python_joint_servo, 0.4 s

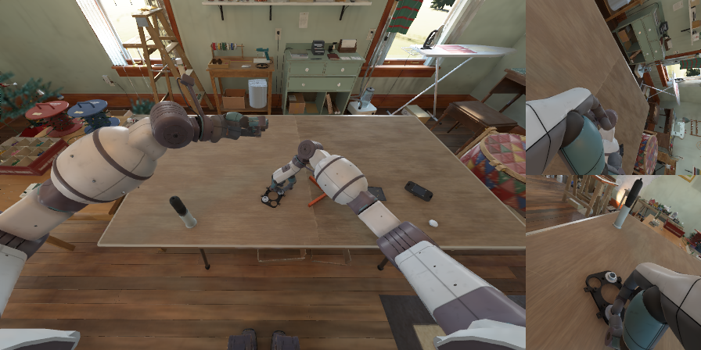R joints 52 26 -40 81 73 -84 -66, 662 -98 774, -5 -5 -100, -12 99 -4, 0, tips 24 46 133, 27 71 135, 9 55 93. L joints 61 50 -46 128 70 -45 129, 598 -16 1195, -1 -100 1, -71 1 71, 26, tips 24 -26 134, 25 -90 135, 9 -54 93. Torso joints 523. Base. Head 0 50. Camera 160 0 1493, 64 0 -77, 0 -100 0
right.servo_j([0.903, 0.456, -0.707, 1.406, 1.275, -1.459, -1.151])
right.gripper.move(0.000)
right.move_thumb(0.024, 0.046, 0.133)
right.move_index(0.027, 0.071, 0.135)
right.move_middle(0.009, 0.055, 0.093)
left.servo_j([1.059, 0.879, -0.803, 2.231, 1.228, -0.789, 2.258])
left.gripper.move(0.026)
left.move_thumb(0.024, -0.026, 0.134)
left.move_index(0.025, -0.090, 0.135)
left.move_middle(0.009, -0.054, 0.093)
torso.move(0.523)
base.move(0.000, 0.000, 0.000)
head.move(0.000, 0.874)

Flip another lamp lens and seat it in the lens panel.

right.servo_j([0.903, 0.454, -0.709, 1.404, 1.272, -1.457, -1.151])
right.move_index(0.026, 0.073, 0.137)
right.move_middle(0.008, 0.054, 0.093)
left.servo_j([1.060, 0.879, -0.803, 2.231, 1.229, -0.789, 2.258])
left.move_thumb(0.024, -0.026, 0.133)
left.move_index(0.025, -0.091, 0.135)
left.move_middle(0.009, -0.054, 0.092)
head.move(0.002, 0.876)
